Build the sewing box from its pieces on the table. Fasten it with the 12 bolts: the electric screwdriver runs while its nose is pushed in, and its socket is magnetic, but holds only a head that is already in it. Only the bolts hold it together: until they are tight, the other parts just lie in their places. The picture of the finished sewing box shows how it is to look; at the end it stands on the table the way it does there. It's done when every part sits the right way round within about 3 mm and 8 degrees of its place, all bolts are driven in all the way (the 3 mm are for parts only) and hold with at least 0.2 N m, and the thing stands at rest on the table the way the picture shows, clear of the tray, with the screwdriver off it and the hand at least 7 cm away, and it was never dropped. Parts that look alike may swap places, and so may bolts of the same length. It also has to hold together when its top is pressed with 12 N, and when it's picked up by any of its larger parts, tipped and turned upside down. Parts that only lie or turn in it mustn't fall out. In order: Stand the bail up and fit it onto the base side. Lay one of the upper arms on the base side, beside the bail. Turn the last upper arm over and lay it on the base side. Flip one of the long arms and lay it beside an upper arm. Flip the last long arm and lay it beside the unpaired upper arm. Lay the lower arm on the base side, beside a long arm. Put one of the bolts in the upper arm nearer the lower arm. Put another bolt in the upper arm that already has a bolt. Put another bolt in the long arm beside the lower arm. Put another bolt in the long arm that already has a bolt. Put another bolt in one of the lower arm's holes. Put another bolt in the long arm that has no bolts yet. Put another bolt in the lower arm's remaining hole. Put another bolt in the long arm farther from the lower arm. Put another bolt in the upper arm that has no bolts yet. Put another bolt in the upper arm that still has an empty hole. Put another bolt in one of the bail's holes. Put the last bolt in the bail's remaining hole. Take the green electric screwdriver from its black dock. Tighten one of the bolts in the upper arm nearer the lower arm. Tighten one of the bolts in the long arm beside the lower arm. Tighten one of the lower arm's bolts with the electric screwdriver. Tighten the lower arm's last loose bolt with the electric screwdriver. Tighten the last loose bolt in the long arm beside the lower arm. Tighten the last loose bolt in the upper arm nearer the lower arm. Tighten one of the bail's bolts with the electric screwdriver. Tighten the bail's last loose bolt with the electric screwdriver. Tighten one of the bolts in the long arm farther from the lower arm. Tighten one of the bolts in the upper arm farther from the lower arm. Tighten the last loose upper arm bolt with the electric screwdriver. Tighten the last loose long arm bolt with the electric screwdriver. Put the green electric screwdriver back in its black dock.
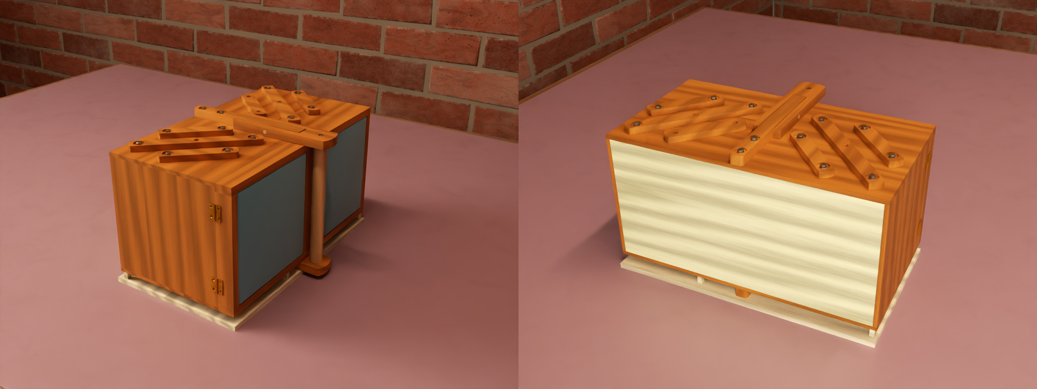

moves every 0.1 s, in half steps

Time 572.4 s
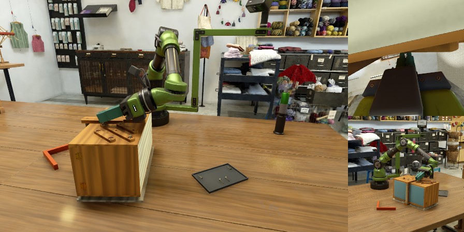C520 R449553391407536499500497400006e494498461

hold
hold
hold
hold
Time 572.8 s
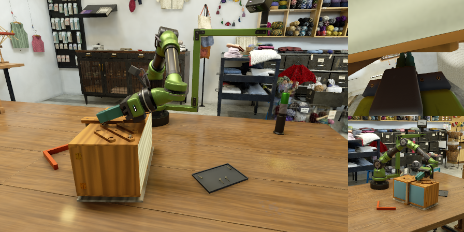C520 R449553391407536499500497400006e494498461

hold
hold
hold
hold
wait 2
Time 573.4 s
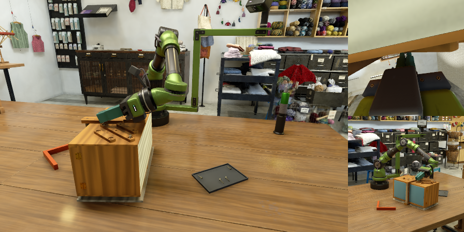C520 R449553391407536499500497400006e494498461

hold
hold
R500500500500500500514
R500500500500500500504
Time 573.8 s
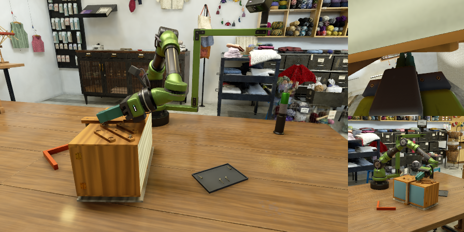C520 R449553391407536499500497400006e494498461

R500498500
R500490500
R504478500499500498513
R521466497493502492500
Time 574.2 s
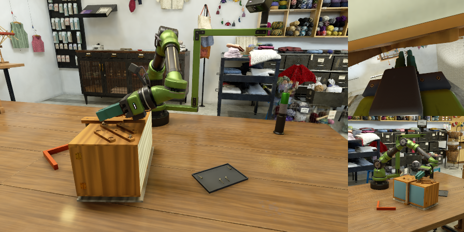C520 R449551391407536498500497400010e494497462

R542462497487508485500
R569474495477514472500
R588490493469518462500
R601504495467522459500
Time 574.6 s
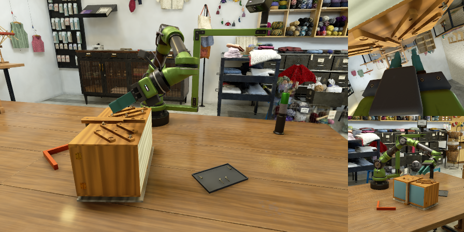C520 R460545390413550499492484402031e495495464

R606516496469526458500
R608524495471528459500
R610528494474530459500
R613536495476532458500
